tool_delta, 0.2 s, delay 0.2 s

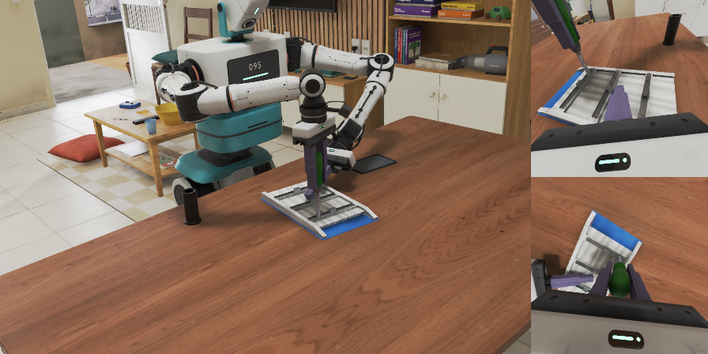R 90 597 1374, 0 100 0, -61 0 -79, 35. L 76 693 1502, -54 46 -70, -79 1 61, 0. Base. Camera 722, -3 39 92, 100 7 0

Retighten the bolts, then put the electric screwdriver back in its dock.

R500501506500500501465 L496500501500499500500 B500500500
